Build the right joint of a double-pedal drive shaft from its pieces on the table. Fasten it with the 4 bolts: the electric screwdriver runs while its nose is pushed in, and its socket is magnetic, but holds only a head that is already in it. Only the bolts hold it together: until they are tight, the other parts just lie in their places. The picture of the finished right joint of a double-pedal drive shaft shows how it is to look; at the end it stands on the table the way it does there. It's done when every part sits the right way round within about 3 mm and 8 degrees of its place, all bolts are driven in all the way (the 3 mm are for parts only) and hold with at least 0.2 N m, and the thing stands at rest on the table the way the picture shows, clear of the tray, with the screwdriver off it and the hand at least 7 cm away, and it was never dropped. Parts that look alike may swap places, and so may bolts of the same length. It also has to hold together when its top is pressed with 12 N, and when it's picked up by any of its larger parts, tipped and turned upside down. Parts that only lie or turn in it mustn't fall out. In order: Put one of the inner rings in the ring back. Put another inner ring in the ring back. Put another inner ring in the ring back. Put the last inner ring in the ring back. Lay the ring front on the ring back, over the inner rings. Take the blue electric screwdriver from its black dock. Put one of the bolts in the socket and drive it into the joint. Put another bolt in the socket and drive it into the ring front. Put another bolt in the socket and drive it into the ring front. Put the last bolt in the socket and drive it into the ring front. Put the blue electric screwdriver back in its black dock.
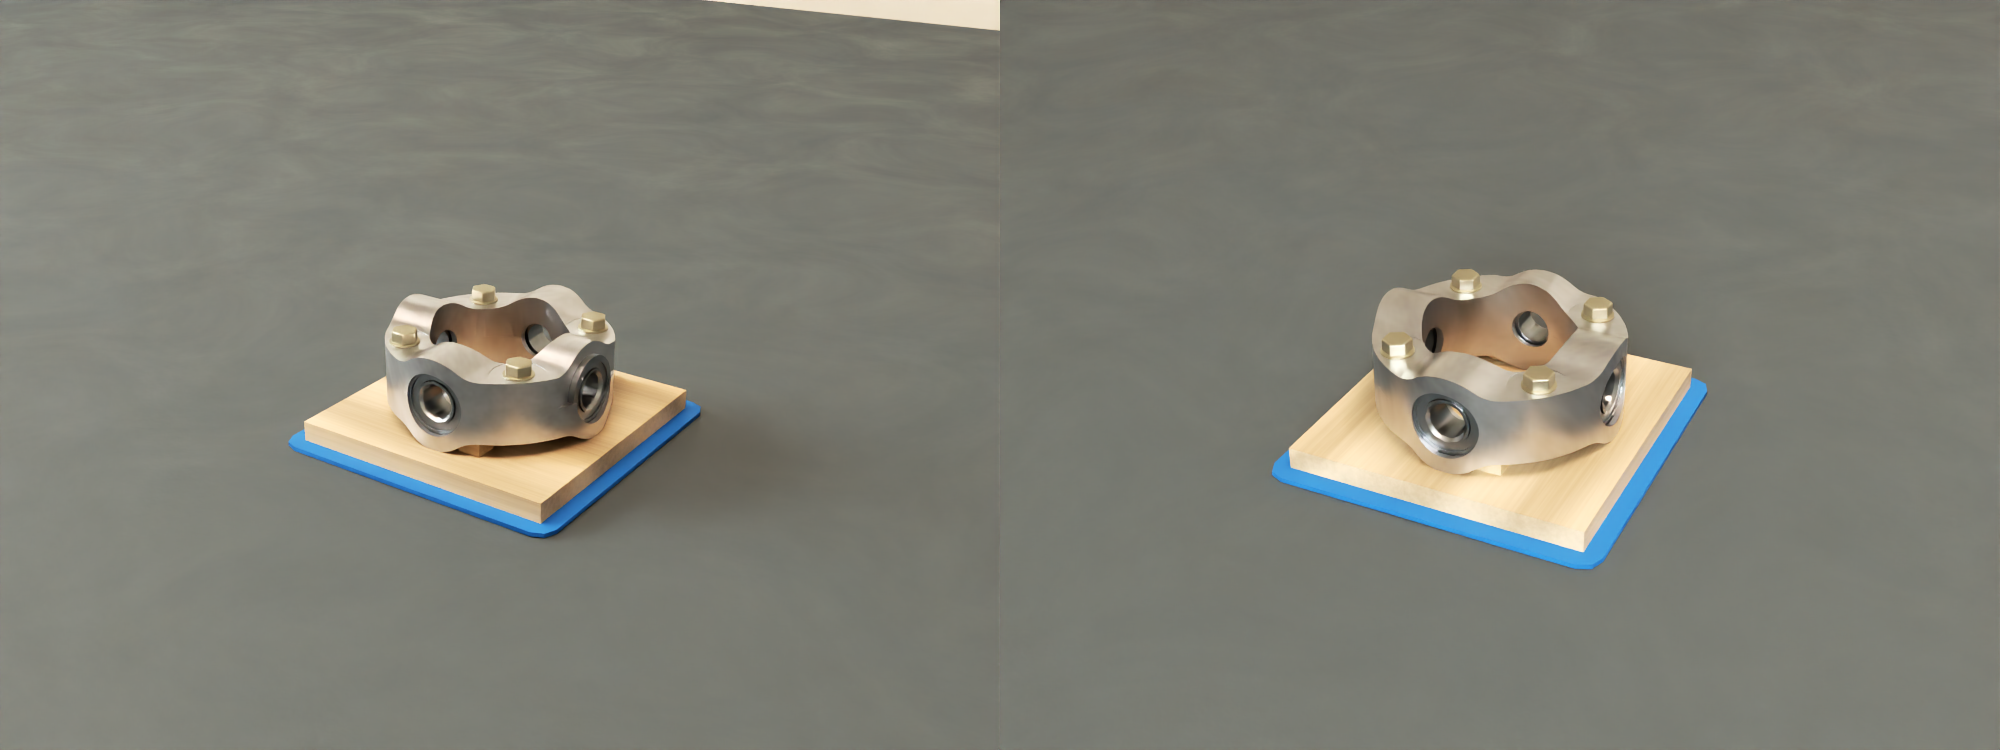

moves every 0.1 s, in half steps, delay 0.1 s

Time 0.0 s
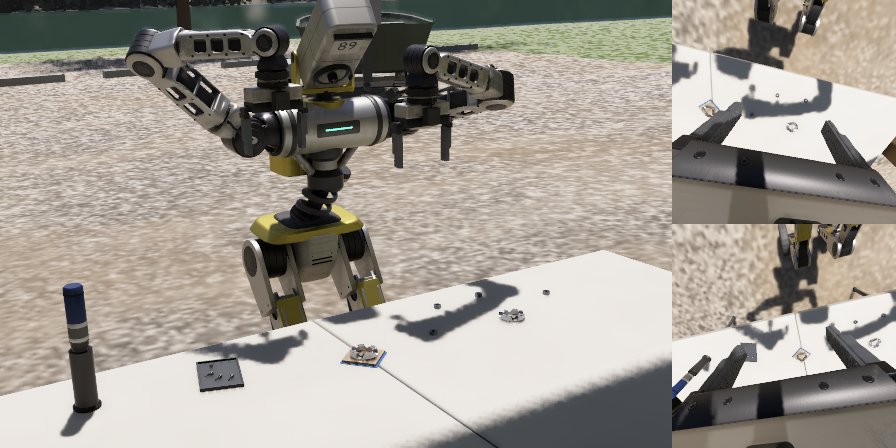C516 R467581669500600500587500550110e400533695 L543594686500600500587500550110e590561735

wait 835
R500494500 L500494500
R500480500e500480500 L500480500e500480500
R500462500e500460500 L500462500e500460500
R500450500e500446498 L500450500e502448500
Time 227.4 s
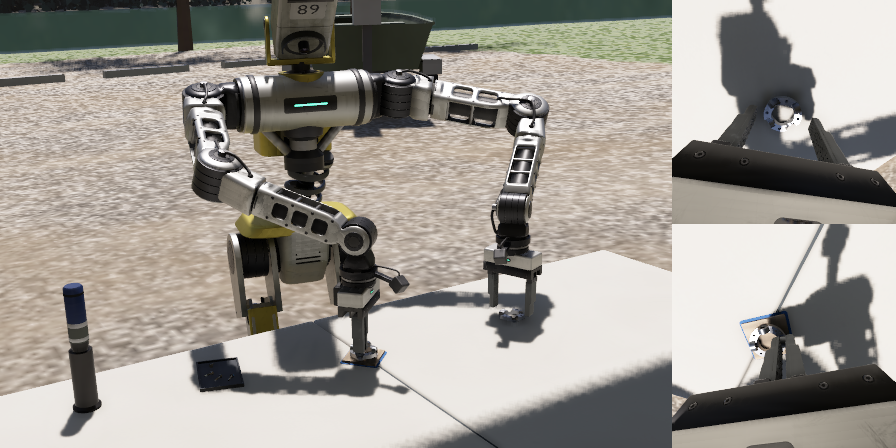C516 R507664603500600500468500405007e443584624 L586667653500600500425500566072e604575712

R498504504 L502516500
R498504502 L502510500500500500468
R500504500 L500504500
R500506500
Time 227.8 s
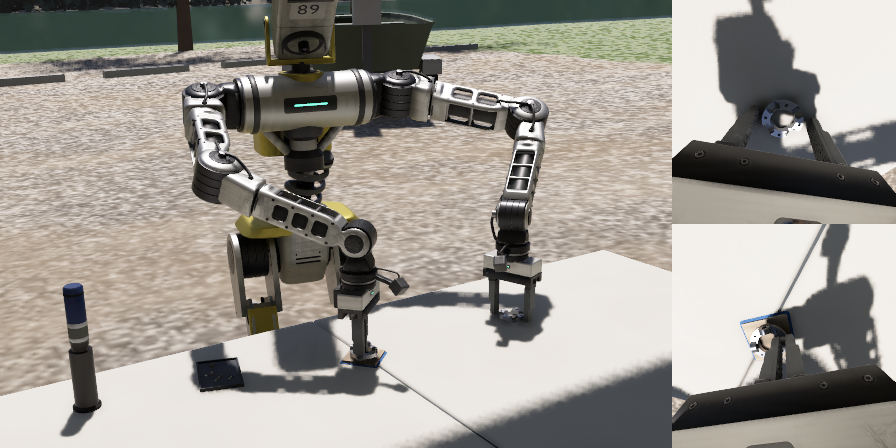C516 R507665603500600499468499405007e443584624 L587670653500600500425500566053e604576711

R500506502
hold
R500504502
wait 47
L500498500
R500504500 L502492500
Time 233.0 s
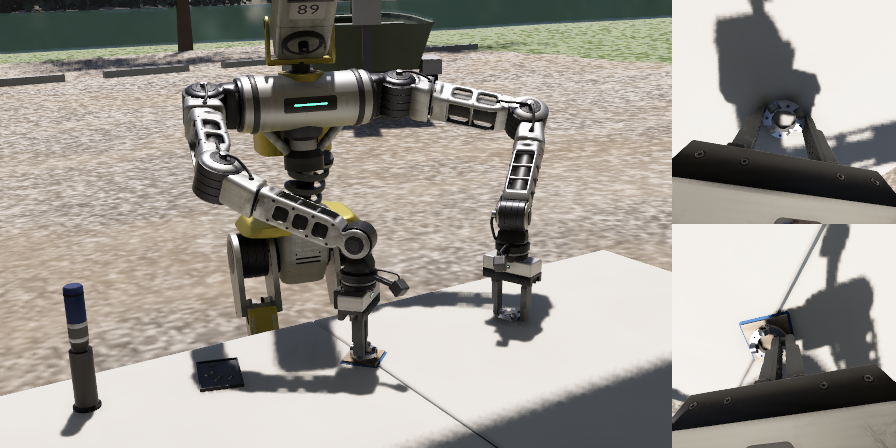C516 R507665603500600499468499405007e443585625 L587670653500600500425500566053e604575711

R500502500 L500484498498500502500
L492472495498502504500e504484506
L479464489497504510500
R498500500 L463458480491506519500
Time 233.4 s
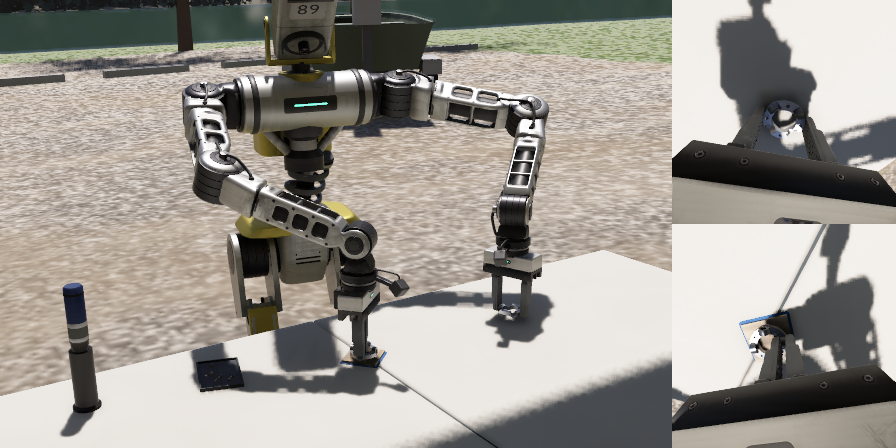C516 R507665603500600499468499405007e443585625 L585665652498600499425499566053e605573713

R498500500500500500515 L444460469486510529500
R498498500500500500508 L427460458480514539500
L419460453479516545500
R500492500 L415460449477518548500
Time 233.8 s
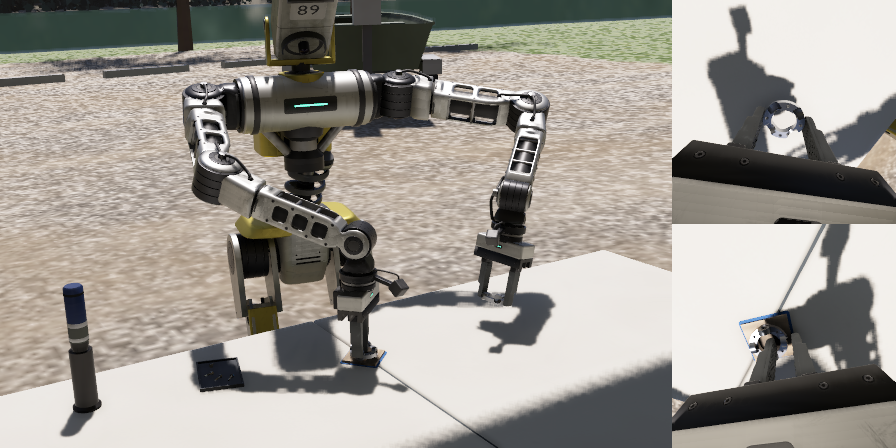C516 R507665603500600499468499405015e442585624 L572656645474596489432490573053e605573714

R500486500 L411460448475518550500
R500478498504504496500 L409460448473516550500
R498472498509508487511 L411464448473514548500
R496472502515514477500 L409470450473514548500
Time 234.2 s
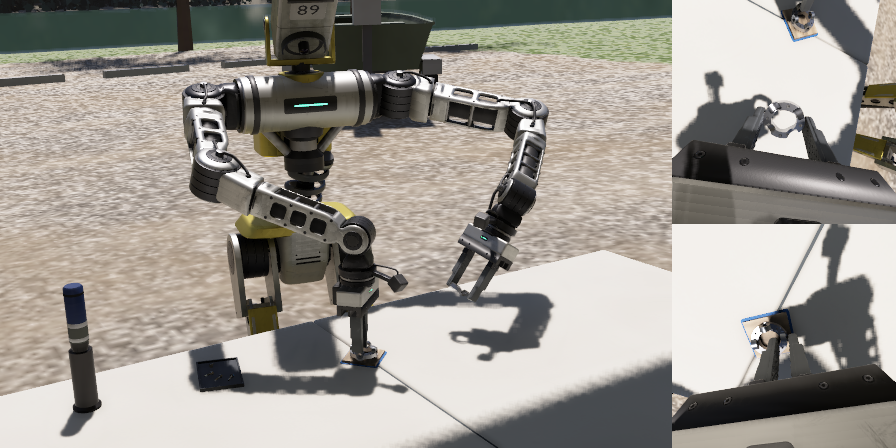C516 R507662603503600501466502406015e439583623 L553648634440577479448482583053e603579710

R496474506520522467515 L409478450469512548500e474554470
R495476508527528458500 L413482447467510546500
R494476506531532452511 L416482445467508544500
R492476504531532450500 L412482445467506546500
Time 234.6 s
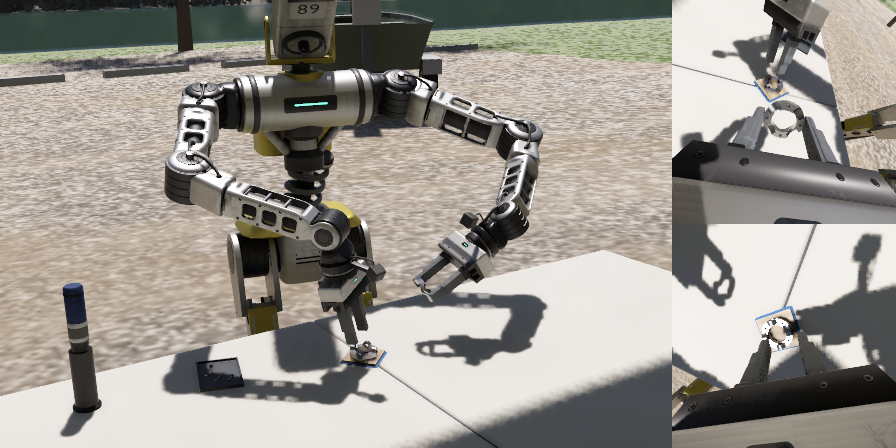C516 R506655605535592516453532418048e422586623 L531642622414541471463487592053e595593703

R492474502533532450509 L413482447467506544500
R490472503535530452500 L419484451468506540500
R488472501539526451505 L429486456474504532500
R488470501543520453500 L440490468483502523500
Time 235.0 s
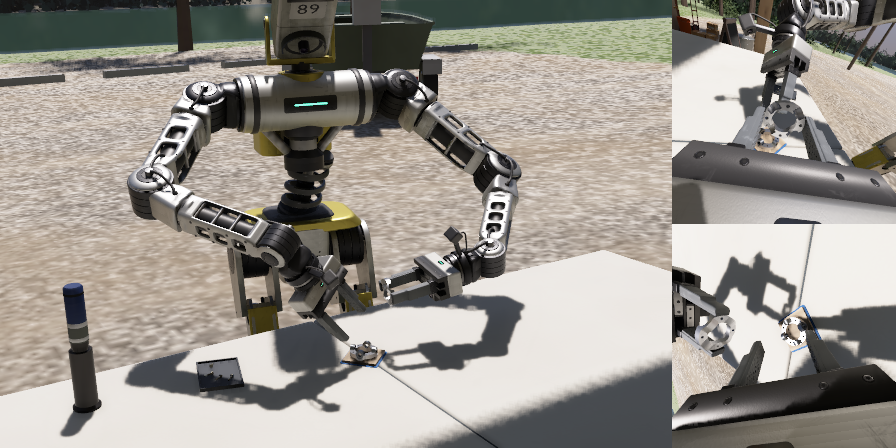C516 R503649605569567525456568441062e407595630 L514639611405507469469498595053e580608694

R488470499547518455504 L455494479491502513500
R486468501549516455500 L471498490
R486468503549514455504 L484498497498500502500
R488468503546512459500
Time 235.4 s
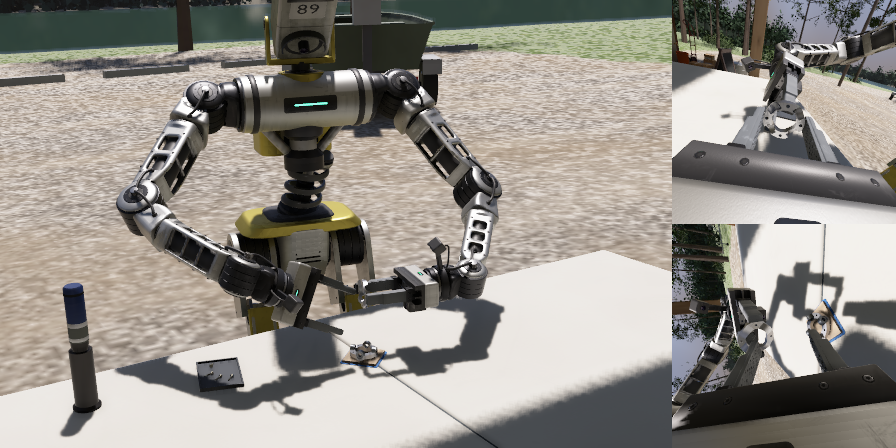C516 R501643605588535532474592471071e404605638 L507638608405500470470500595053e573611690

R494472500540510463500 L498500500500500500500
R502480502530508472500
R508488505519504483500
R510494505509502491500
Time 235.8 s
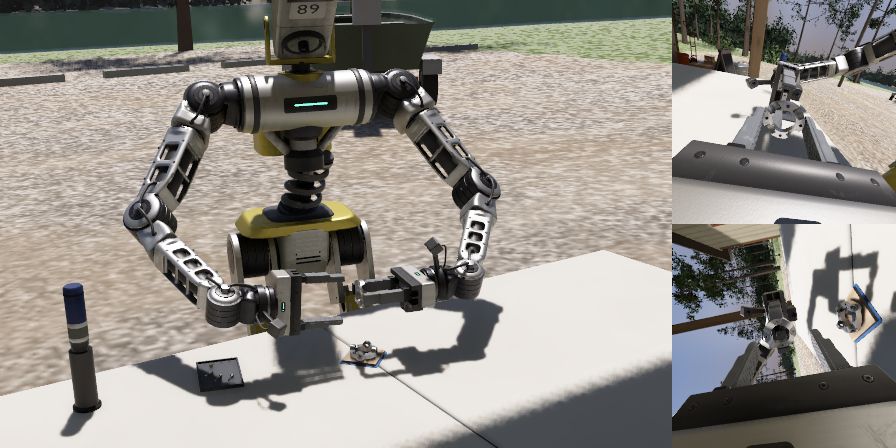C516 R500638606595504531497600497070e406611642 L507638608405500470470500595053e573612690

R508498505504500496504
R504500504500500500500
R502500502
R500500500500500500497
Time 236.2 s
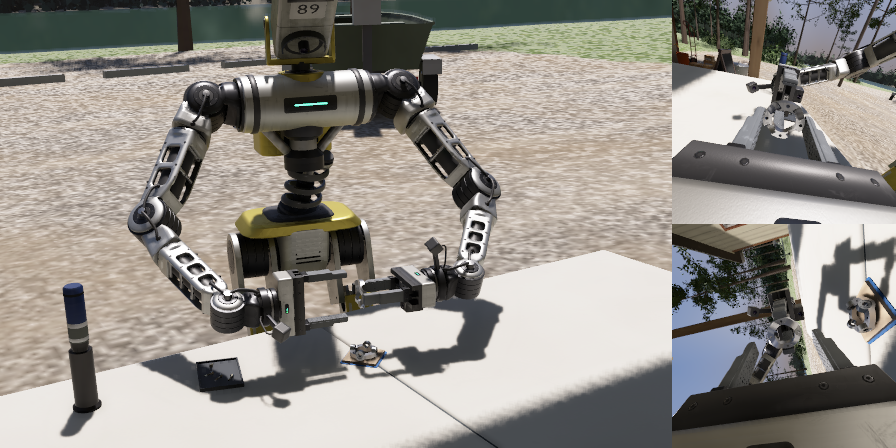C516 R501638606595501531499600500074e407612642 L507638608405500470470500595053e573611690

hold
hold
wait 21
R502500500
R504502502
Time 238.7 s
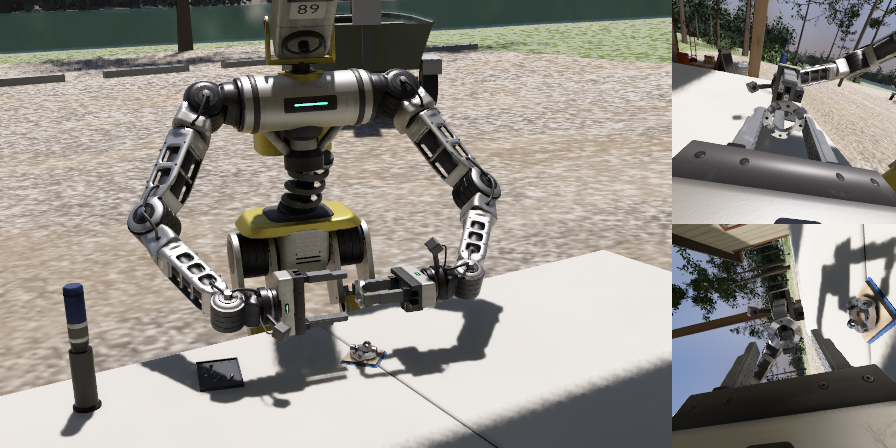C516 R501638606595501531499600500071e407612642 L507638608405500470470500595053e573611690

R508502503500502502500
R514502505498504502500
R516502507498504500500
R521500509500504500500
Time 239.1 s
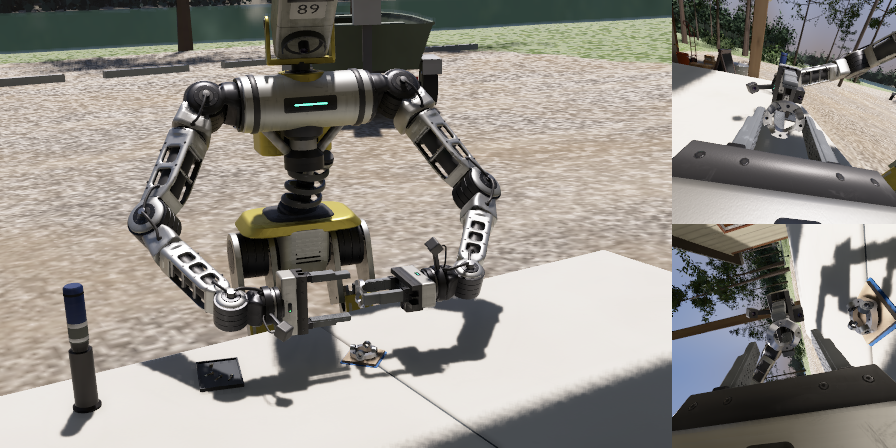C516 R504638607596501529499600499071e407612643 L507638608405500470470500595053e573611690

R522500507
R520500505500502502500
R516500503
R508500503
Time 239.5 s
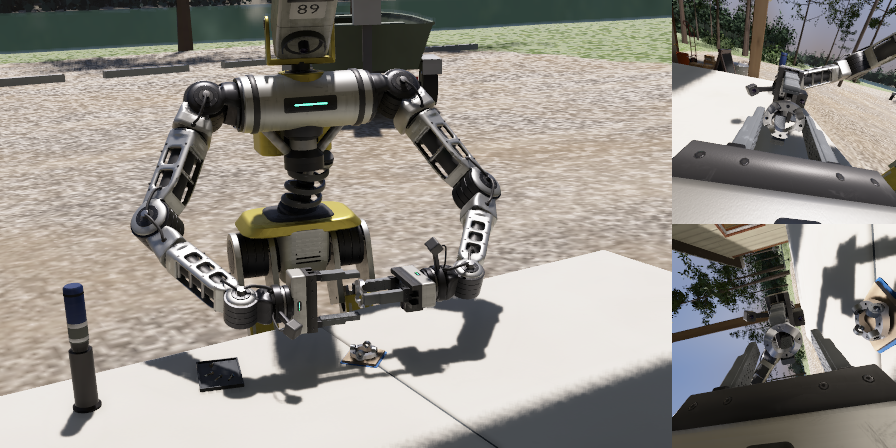C516 R508638609596502527498600499071e408613643 L507638608405500470470500595053e573611690

R504500504
hold
hold
R500500498500500500468
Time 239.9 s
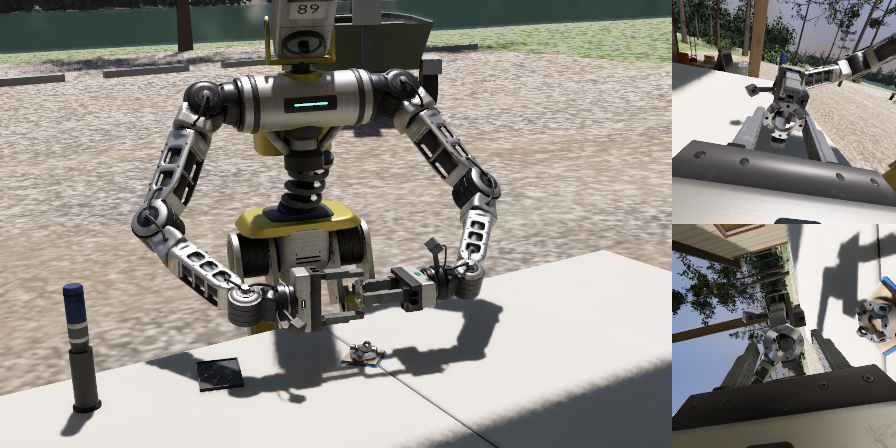C516 R509638609596502527498600499071e409613643 L507638608405500470470500595053e573611690

hold
R500500500
hold
hold
hold
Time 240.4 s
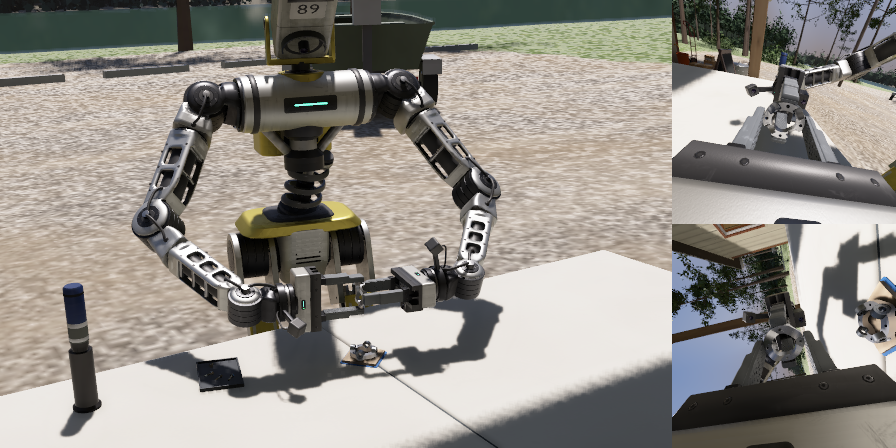C516 R509638609596502527498600499052e409613643 L507638608405500470470500595053e573612690

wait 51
L500500500500500500520
hold
hold
hold
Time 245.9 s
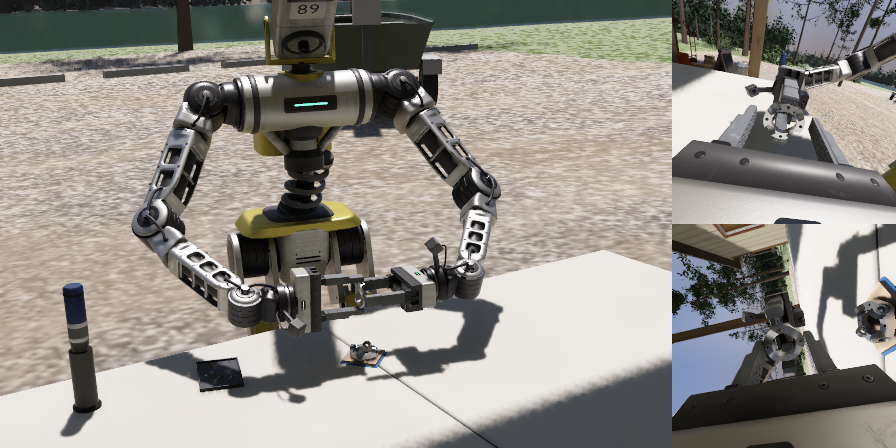C516 R509638609596502527498600499052e409613643 L507638608405500470470500595073e573611690

L502500500
L508500503
L516498507500500498500
L529500512504500494500
L543502515507498486500
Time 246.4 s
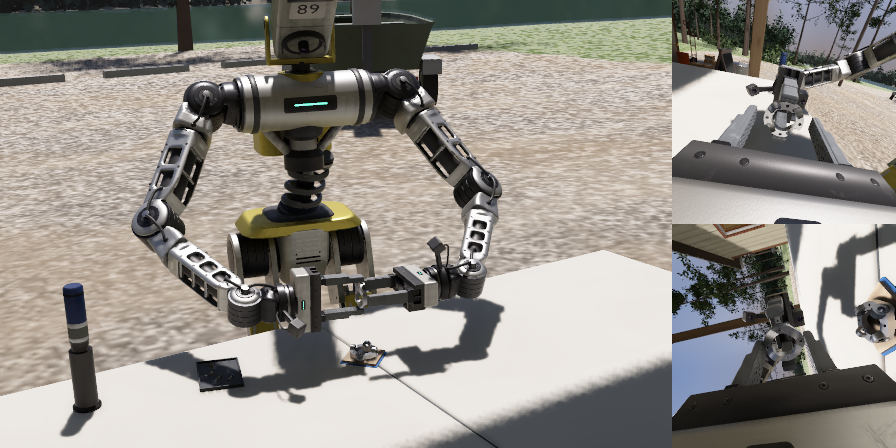C516 R509638609596502527498600499052e409613643 L510638610405502470470500595073e576610692

L555502515510498475500
R500500500498500502500 L561500516516498463500
R502504500496500506500 L561498518521496453500e571416514
R502508500493498514500 L563498520525496446500
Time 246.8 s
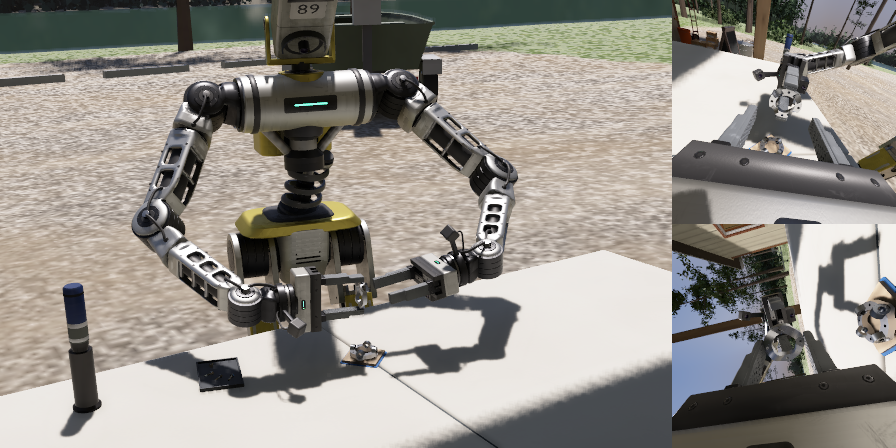C516 R509638609596504527497600498052e408613643 L521638613408525469468498595073e589598696

R502512502490498527500 L565500520525496444500
R504518502486496539500 L566502522525496444500
R506522502481494549500 L566504526524494442500
R506524502479494555500 L568508526524492442500
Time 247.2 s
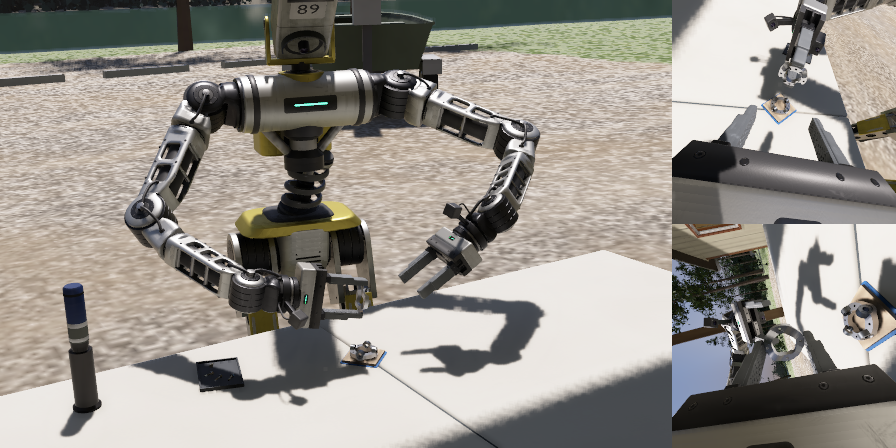C516 R510642609590533528470594488052e406605637 L537638618432569475462496593073e598579696

R502526502477496556500 L570514526524492442500
R500526500477494556500 L572514524523492444500
R500524500480494557500 L568512522519494449500
R500524500480496557500 L557510518517494459500
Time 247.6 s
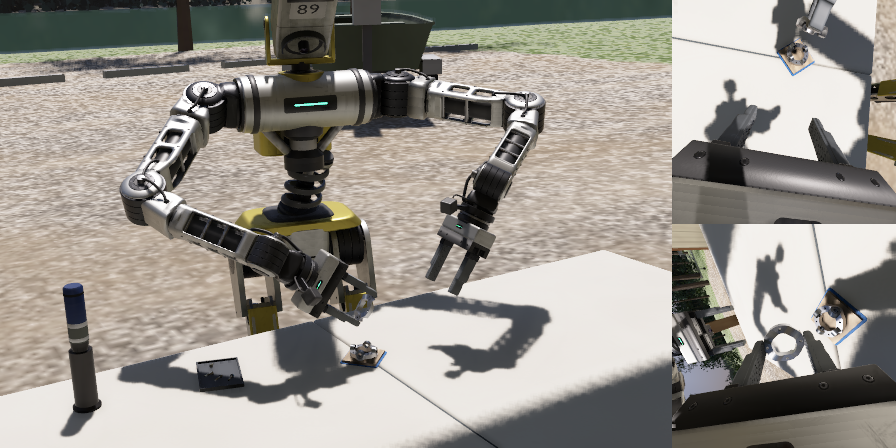C516 R510647609571566524439575474052e410589626 L550640622463591484456498590073e599567694

R498522500478496558500 L537508514512496471500e493474482
R494520498478494558500e578438473 L522504507507498482500
R494520498478496558500
R496518496479496555500 L502500502502500498500
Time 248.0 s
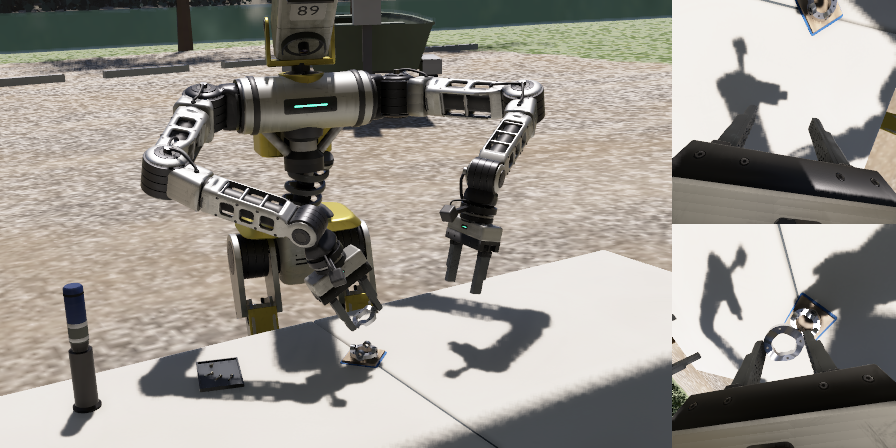C516 R510651609536592513416538462052e426576621 L558642625482598490454501589073e597563691

R498520498481496547500
R498520498484496537500
R498524500490498525500
R500524500495500514500
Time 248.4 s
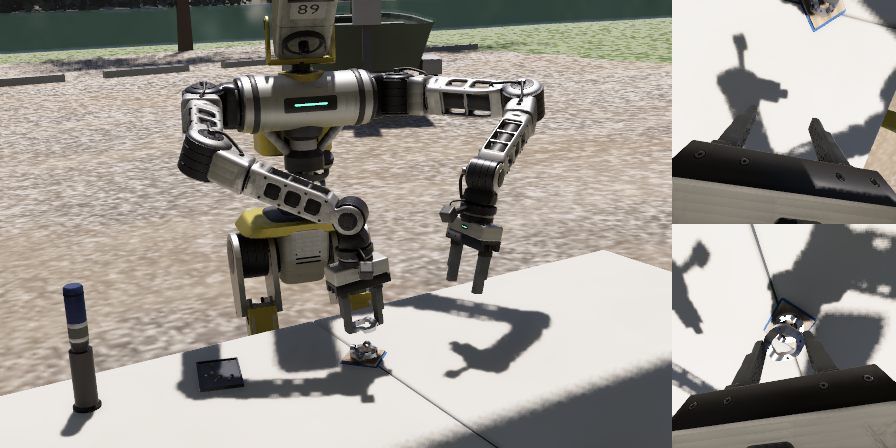C516 R509656609504600501410504457052e442574622 L558642625482598491454500589073e597563691

R500520500498500506500
R498514502
hold
hold
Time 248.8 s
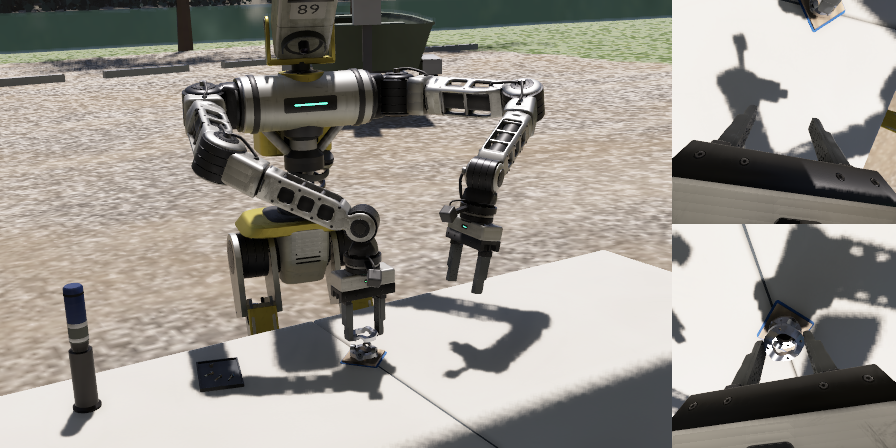C516 R509660609500600499410500456052e444575622 L558642625482598490454500589073e597563691

hold
hold
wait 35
R500502500502500502500
R500510498508498507500
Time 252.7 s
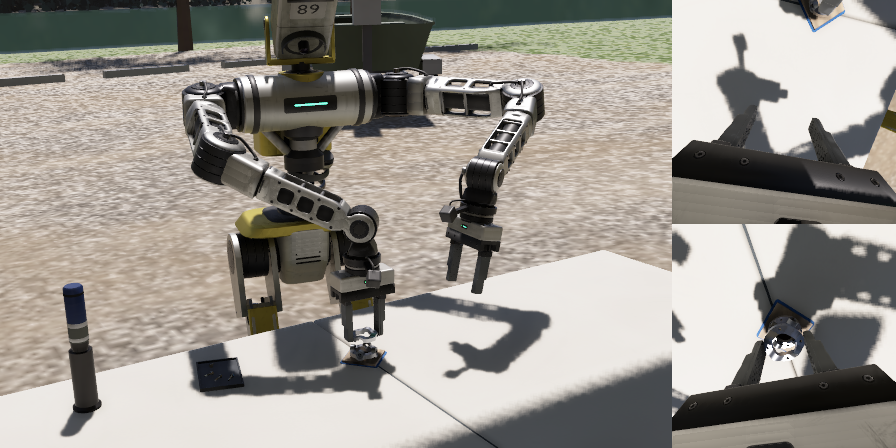C516 R509660609500600500410500457052e444576622 L558642625482598490454500589073e597563691

R500516496515498511500
R500516498519500511500
R500514502517500509500
R500512502510500503500
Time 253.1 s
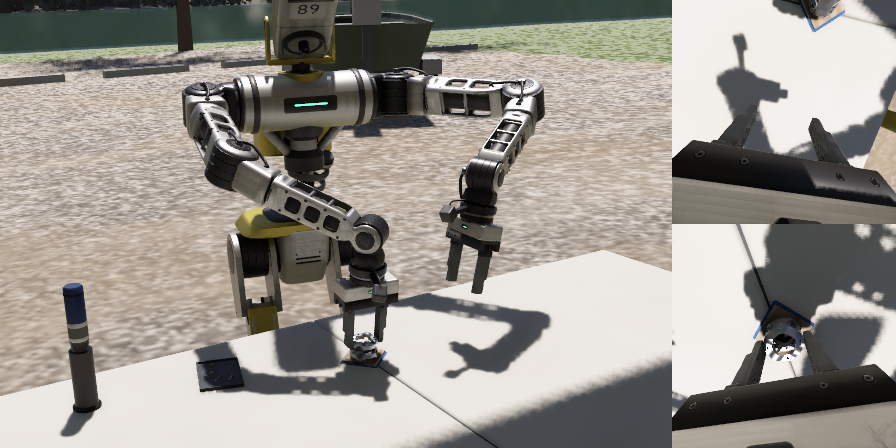C516 R509663608492599512410498456052e451580626 L558642625482598491454500589073e597563691

R500508500
R498504500
R500502500
R500502498
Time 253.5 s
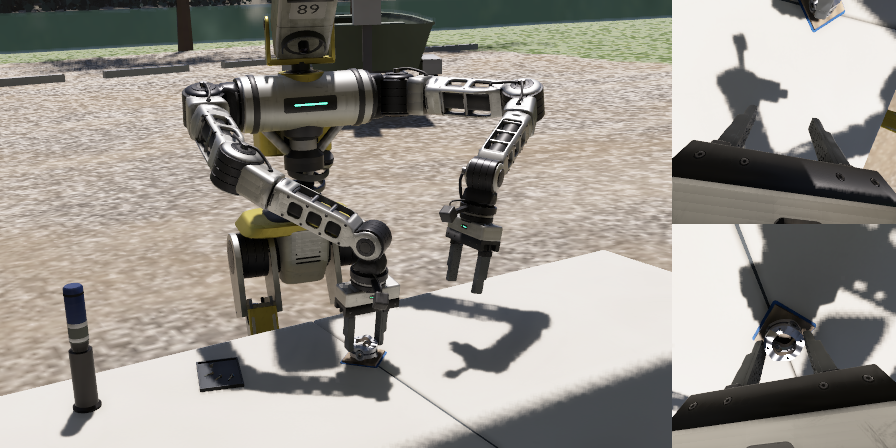C516 R509664608492599514410499456052e452581626 L558642625482598490454500589073e597563691

R500500496
R502500496
R502500496498500500500
R502504498496500498500
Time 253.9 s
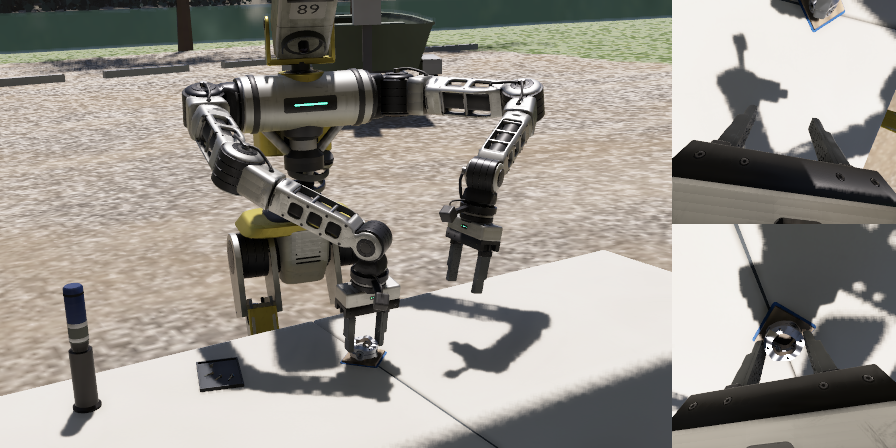C516 R509664608492599513410498456052e452581626 L558642625482598490454500589073e597563691

R500504498494500496500
R500506498
R500504498
R498504500498500500500
